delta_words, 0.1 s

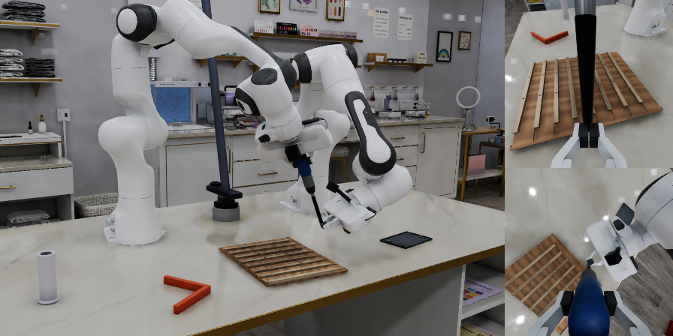R 140 228 1409, 40 82 40, 91 -29 -30, 34. L 216 416 1430, -86 46 -20, -23 0 97, 1. Camera 509, 0 17 98, 100 -1 0

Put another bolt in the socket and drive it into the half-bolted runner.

R right 3 down 7 away 2 tipaway 0 close 34 L left 1 up 2 tipaway 0 open 2
